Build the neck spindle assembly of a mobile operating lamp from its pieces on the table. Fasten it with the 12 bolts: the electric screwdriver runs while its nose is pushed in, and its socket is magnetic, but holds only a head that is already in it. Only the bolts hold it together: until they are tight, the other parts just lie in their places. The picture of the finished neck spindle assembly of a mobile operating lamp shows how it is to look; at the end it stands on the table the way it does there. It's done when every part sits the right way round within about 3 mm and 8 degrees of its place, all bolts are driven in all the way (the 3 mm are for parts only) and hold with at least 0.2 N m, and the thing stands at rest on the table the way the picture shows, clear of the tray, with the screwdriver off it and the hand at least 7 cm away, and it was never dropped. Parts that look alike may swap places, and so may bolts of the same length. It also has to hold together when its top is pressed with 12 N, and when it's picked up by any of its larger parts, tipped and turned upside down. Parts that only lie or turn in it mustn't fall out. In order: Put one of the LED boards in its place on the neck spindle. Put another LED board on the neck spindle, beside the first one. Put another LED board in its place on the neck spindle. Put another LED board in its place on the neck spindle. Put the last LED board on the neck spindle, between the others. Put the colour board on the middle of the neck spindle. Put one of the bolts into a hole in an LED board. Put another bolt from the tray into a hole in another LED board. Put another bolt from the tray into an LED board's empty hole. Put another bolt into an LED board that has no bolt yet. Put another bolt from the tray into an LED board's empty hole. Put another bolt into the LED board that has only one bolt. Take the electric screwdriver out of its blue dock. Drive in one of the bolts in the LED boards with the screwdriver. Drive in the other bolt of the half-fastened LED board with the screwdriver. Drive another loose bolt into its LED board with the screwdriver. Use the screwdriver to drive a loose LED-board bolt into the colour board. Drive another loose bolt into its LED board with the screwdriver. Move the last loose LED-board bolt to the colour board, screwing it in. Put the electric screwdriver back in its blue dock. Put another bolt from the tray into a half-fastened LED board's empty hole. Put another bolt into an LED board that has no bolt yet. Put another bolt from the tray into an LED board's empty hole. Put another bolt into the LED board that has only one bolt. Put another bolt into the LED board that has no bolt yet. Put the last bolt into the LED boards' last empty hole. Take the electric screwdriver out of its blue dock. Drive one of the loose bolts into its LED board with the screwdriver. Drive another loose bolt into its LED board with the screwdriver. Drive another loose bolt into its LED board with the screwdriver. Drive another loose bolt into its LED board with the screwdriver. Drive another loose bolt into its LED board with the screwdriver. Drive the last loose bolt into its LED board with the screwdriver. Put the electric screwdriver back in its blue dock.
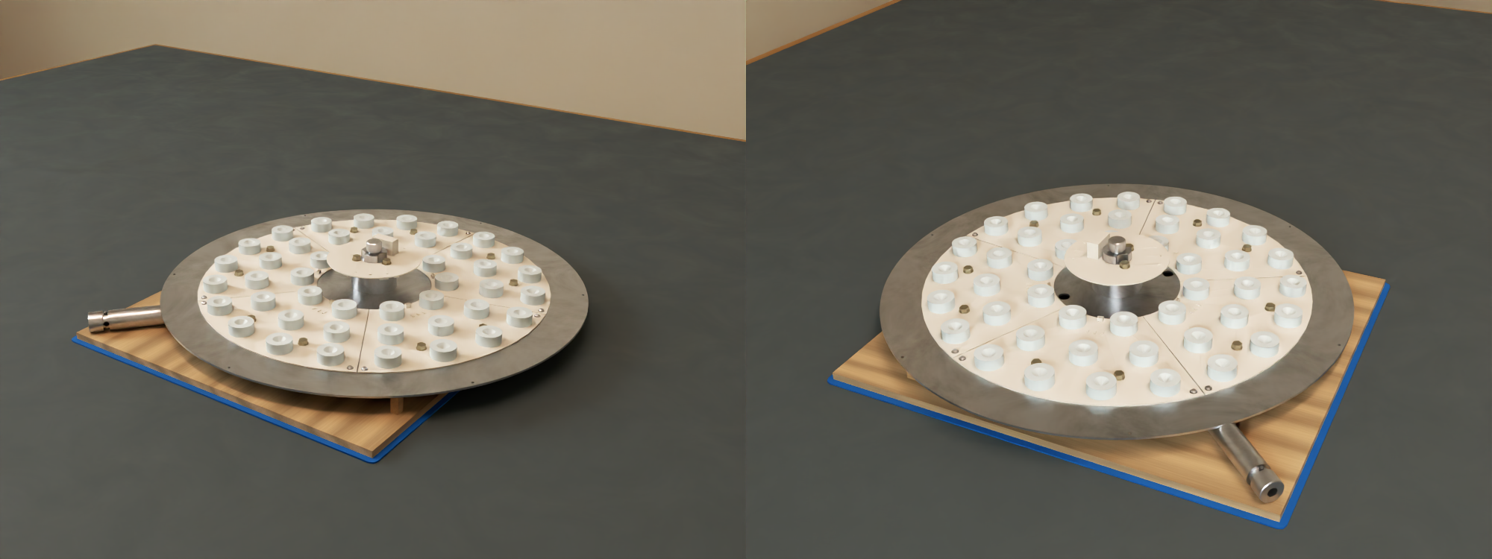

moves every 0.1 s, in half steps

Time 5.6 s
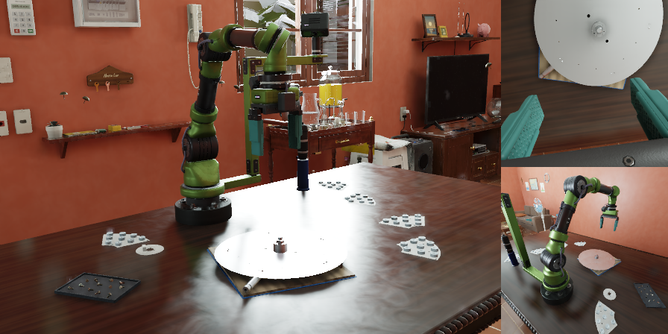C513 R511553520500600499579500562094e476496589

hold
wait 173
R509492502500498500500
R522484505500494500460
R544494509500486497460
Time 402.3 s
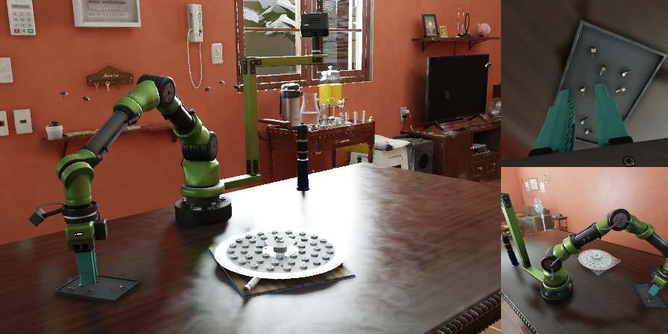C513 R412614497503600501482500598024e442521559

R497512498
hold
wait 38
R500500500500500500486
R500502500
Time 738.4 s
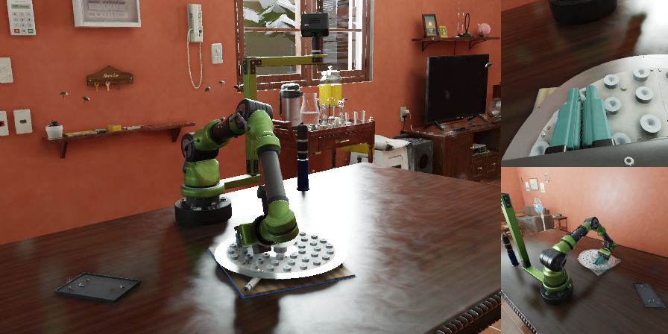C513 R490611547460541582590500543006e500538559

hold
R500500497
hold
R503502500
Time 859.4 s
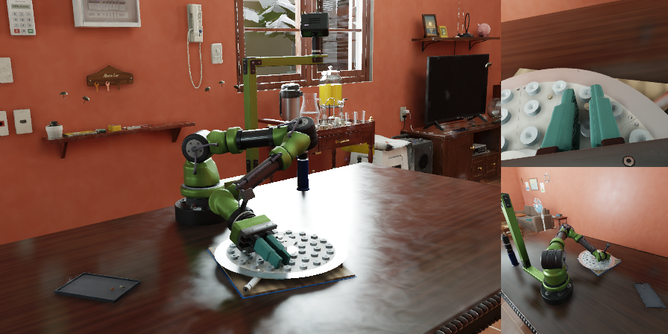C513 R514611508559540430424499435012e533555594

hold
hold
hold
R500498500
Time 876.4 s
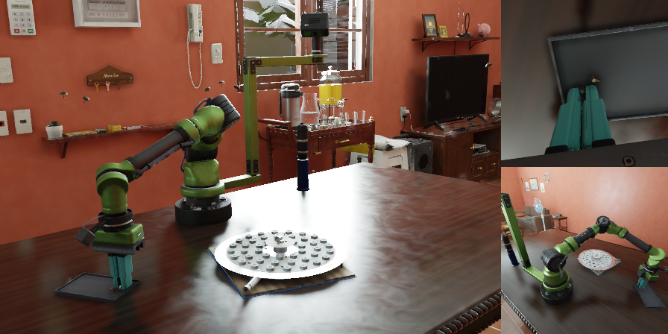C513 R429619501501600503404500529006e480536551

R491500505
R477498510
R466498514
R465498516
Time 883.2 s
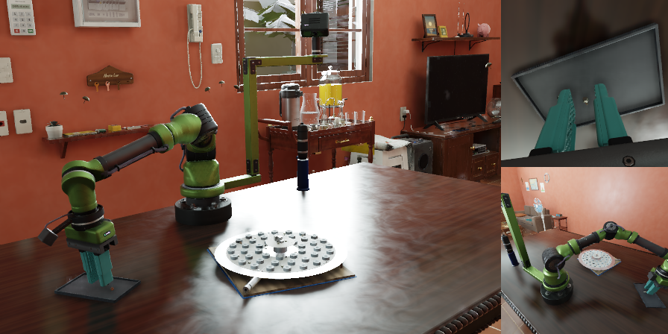C513 R417615500507599511413500550023e467540547

R500500500500494500500
R501504498
R501506498500498500500
R498508499
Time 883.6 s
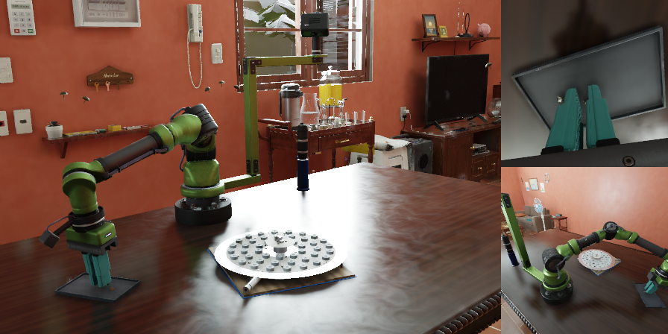C513 R417616499506599511412500547011e467540546

R498510499
R498510499
R500506500
R500506500
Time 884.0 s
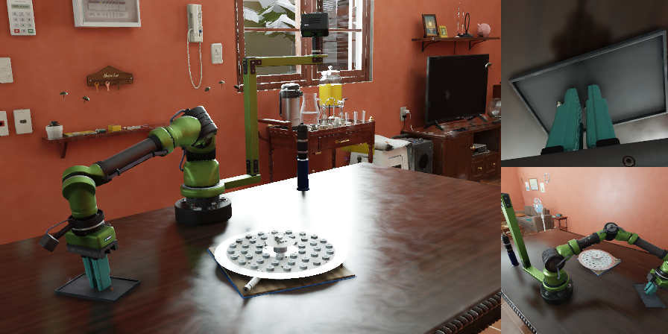C513 R417618499507599511412501547011e467541546

R500506500
R500504500
hold
R500504500500500500489
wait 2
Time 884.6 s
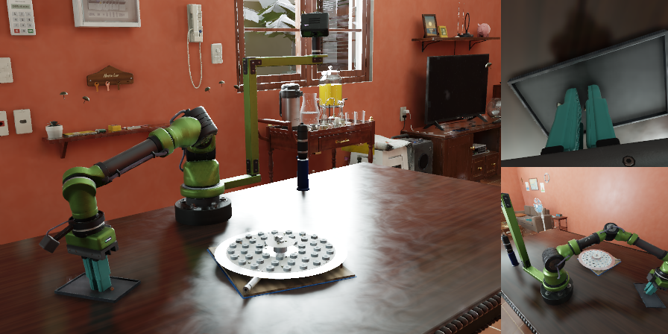C513 R417619499506599511412500547006e467542546

hold
hold
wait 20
R502496501
R504480501501498498500
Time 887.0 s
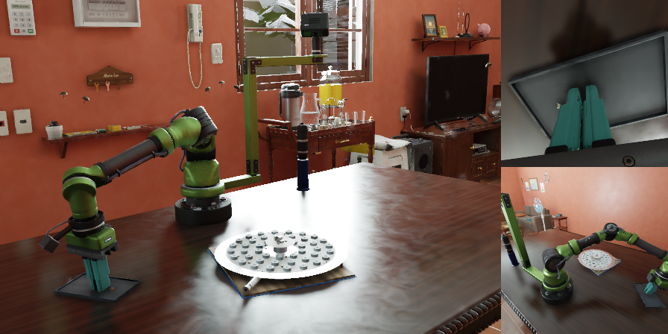C513 R417618499506599511412501547006e467542546

R511464499500492497500
R528456499499484492500
R549456503501476486500
R559466506500470480500
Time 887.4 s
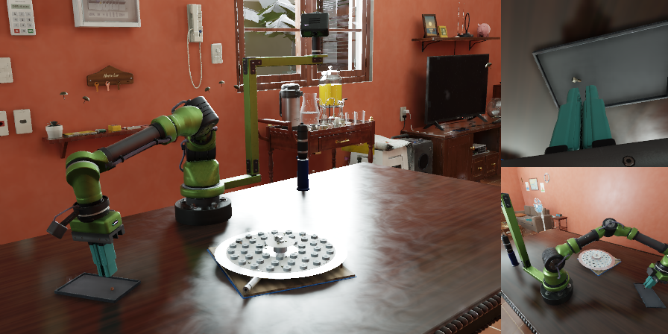C513 R424610499511599512407506537006e468535548

R563476507499468479500
R565482511496468479500
R567484512496468479500
R565486511496468479500
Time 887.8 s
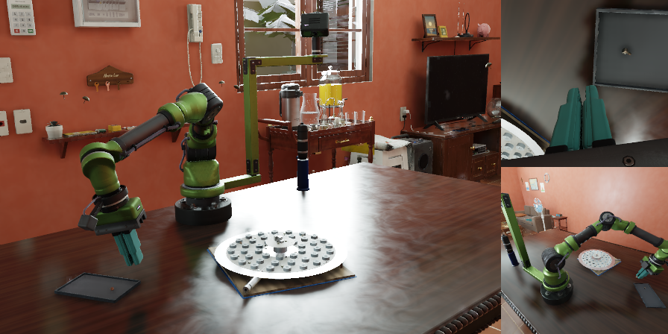C513 R438605501523596514403522513006e471528552

R563488511495468481500
R562486508493470479500
R563486507492470478500
R562490508492470478500
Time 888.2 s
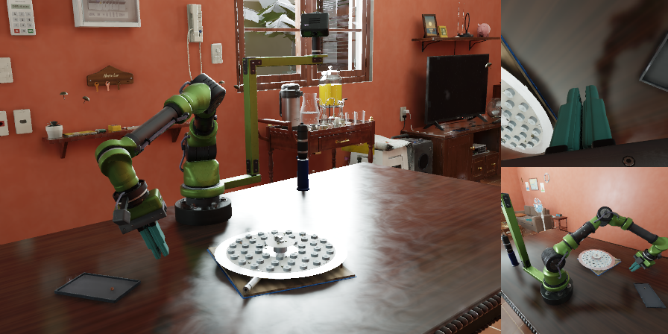C513 R450603503533593516406534492006e472523556

R563492511490470477500
R563492511490470477500
R564492509489472479500
R563492511487472477500
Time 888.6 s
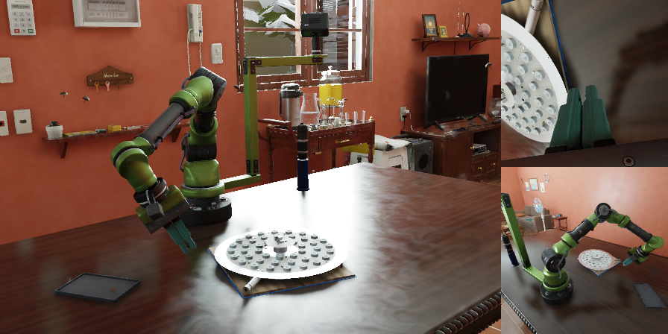C513 R466601506545587518420549465006e473519559

R563492514487472477500
R564494515486472479500
R564496515485472478500
R560496514485474478500
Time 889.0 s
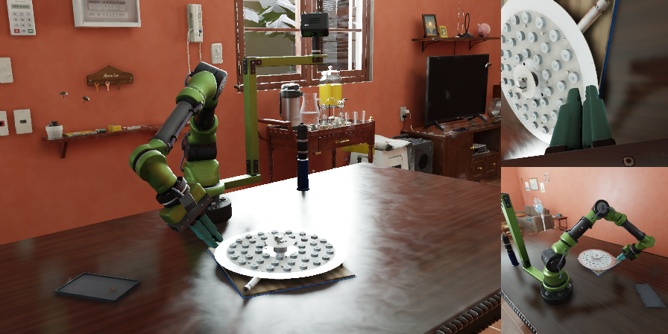C513 R480599509555581519439556444006e474516561

R559494513485476478500
R561494513482476478500
R561494513480476477500
R560496514480476477500
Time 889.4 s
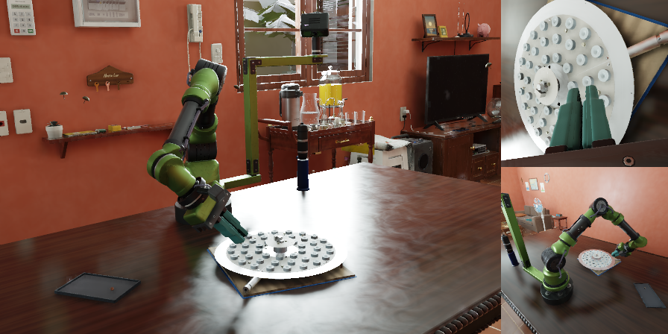C513 R494598512565573520461555427006e474514563

R557500515482476478500
R559500516480478477500
R560500517480480477500
R560502517479480475500e512502501
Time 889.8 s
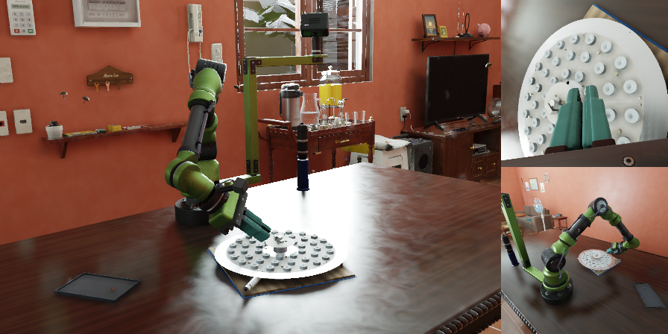C513 R507598515573565522483548414006e474514564

R559504519477480477500
R558504520477480477500
R560502521477480477500
R561504520476482476500
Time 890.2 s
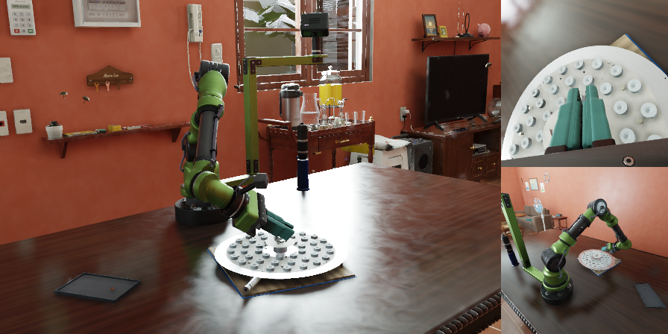C513 R520599519580555523505533406006e477515563

R562508521476484476500
R561510520475486477500
R555514518475486477500
R546518519478488480500
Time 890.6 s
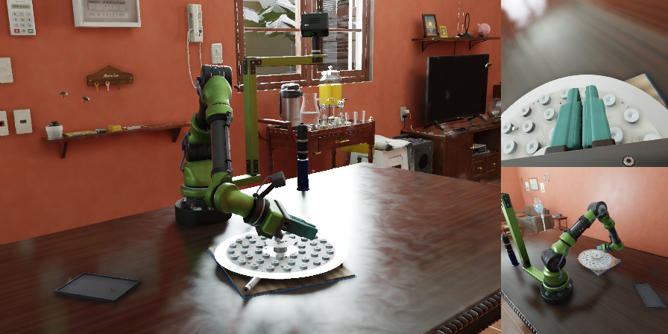C513 R532600523586546523519515403006e478517561

R536522516482492484500
R524526509489494489500
R513524503494496495500
R504512501
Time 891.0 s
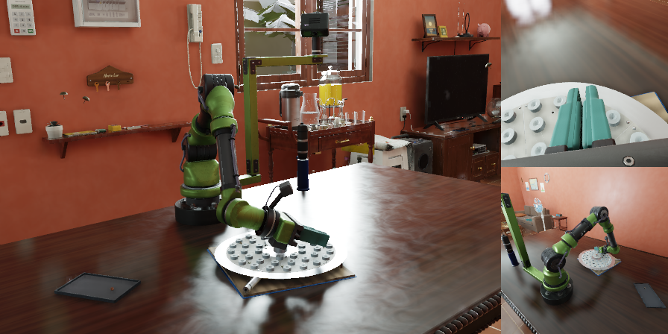C513 R539606526589539524526501403006e479522558

hold
hold
R500500500
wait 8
R498502499
R497504500
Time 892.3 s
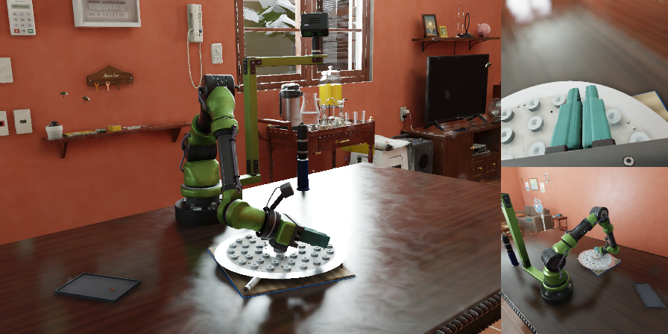C513 R539607526589539524526500403006e479522558

R494506501
R496508502
R497508500
R498506499
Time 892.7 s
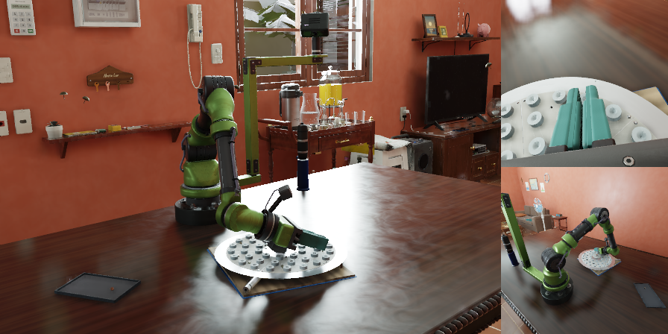C513 R538608526589539524526500403006e479523557

R500506497
hold
R500502500
R500502500
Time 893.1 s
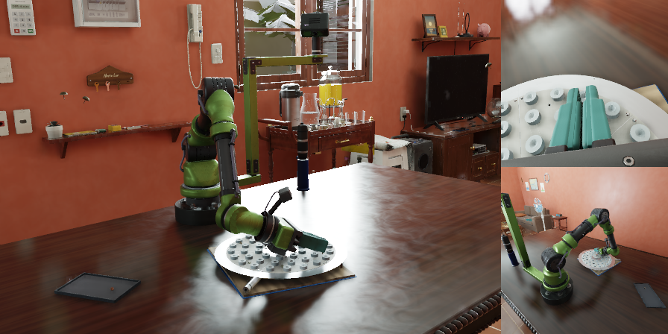C513 R538609526589539524526500403006e479523557

R500504500
hold
hold
hold
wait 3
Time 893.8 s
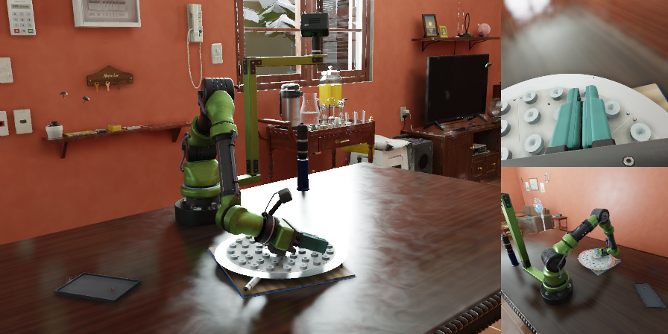C513 R538610526589539524526500403006e479524557

hold
hold
hold
hold
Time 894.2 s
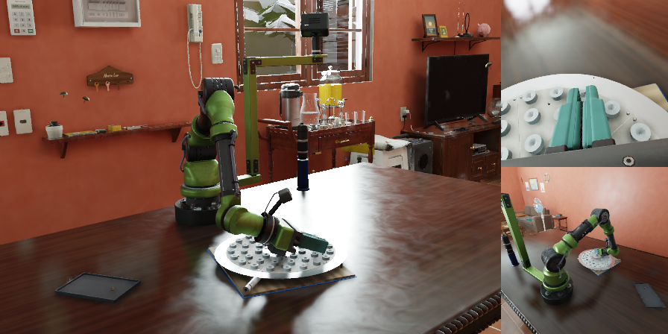C513 R538610526589539524526500403006e479524557

hold
hold
hold
hold
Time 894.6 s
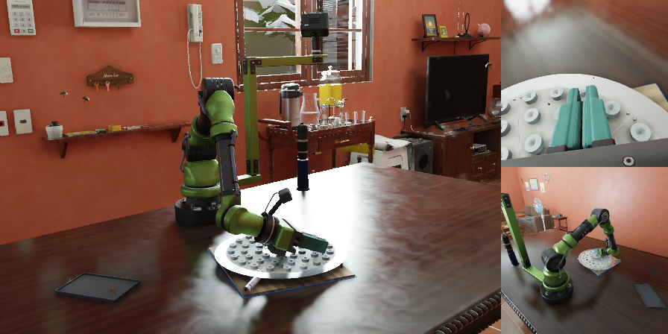C513 R538610526589539524526500403006e479524557

hold
hold
hold
R500502500
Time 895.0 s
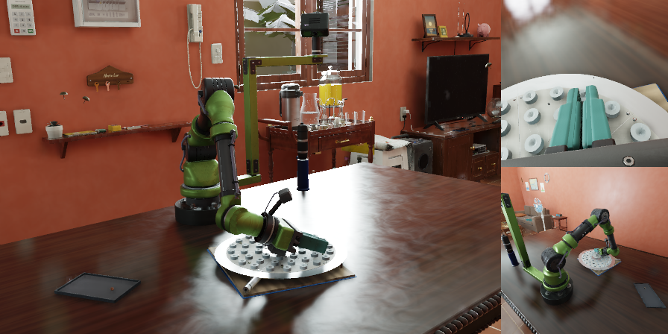C513 R538610526589539524526500403006e479524557

R500504500
hold
hold
R500504500500500500500
hold
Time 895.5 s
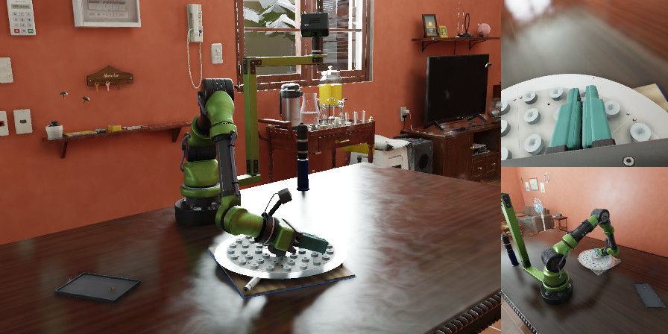C513 R538610526589539524526500403006e479524556

hold
hold
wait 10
R502502501
hold
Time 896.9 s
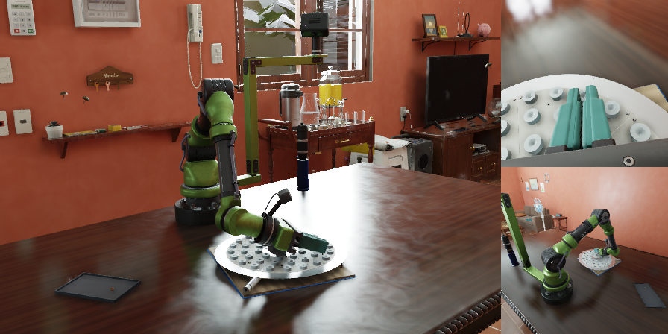C513 R538610526589539524526500403006e479524557

hold
R503502502
R503504502
hold
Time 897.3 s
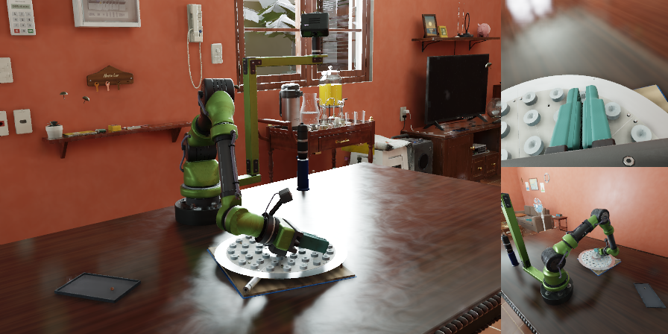C513 R538610526589539524526500403006e479524557

R502504501
hold
hold
R500500500
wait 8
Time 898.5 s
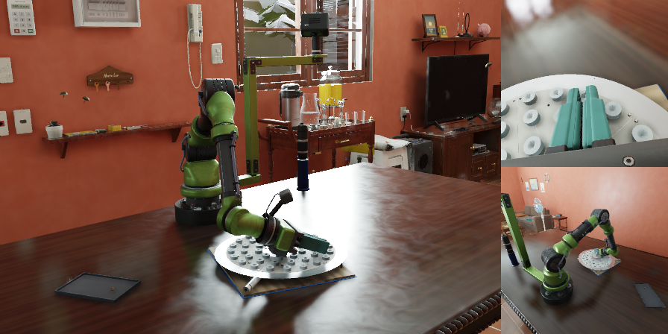C513 R539610526589539524526500403006e479524557

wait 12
R500502500
R499502502
R499502502
R498502499
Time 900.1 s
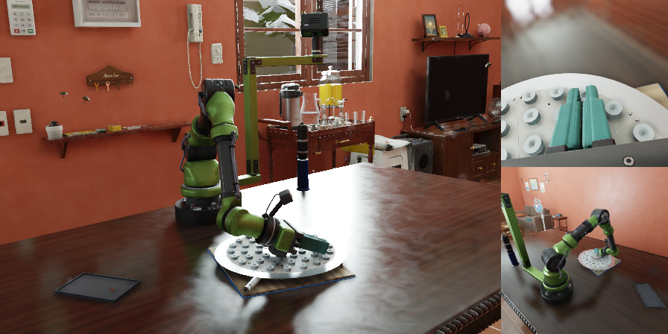C513 R538610526589539524526500403006e479524556

hold
R502502501
hold
hold
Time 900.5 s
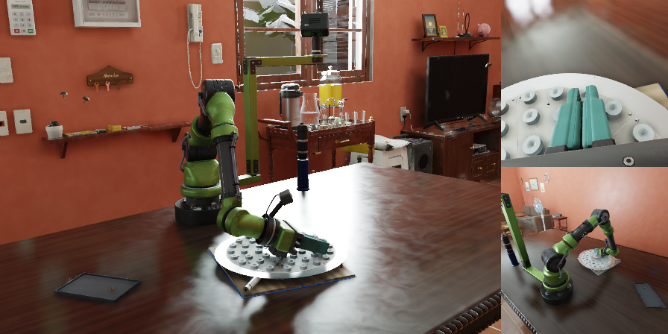C513 R539611526589539524526500403006e479525556

R497500500
R497500498
R497500495
R500502497
R501502498
R500502503
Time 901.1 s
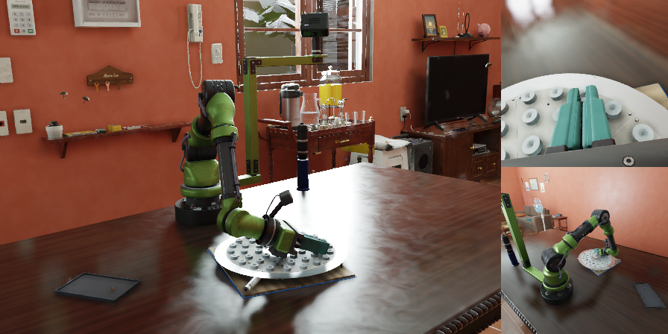C513 R539611526589539525526501404006e479525556

R499502504
R498502503
R497504500
hold
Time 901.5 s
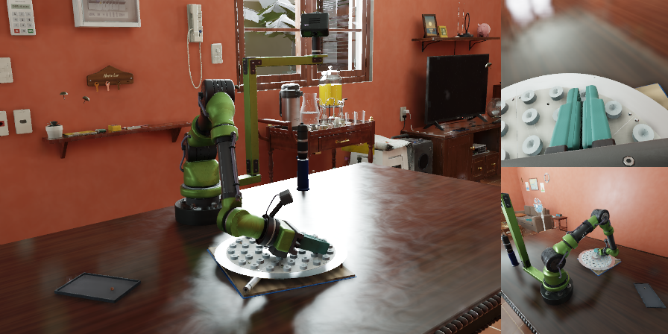C513 R539611526589539524526500403006e479525556

R500504500
hold
hold
hold
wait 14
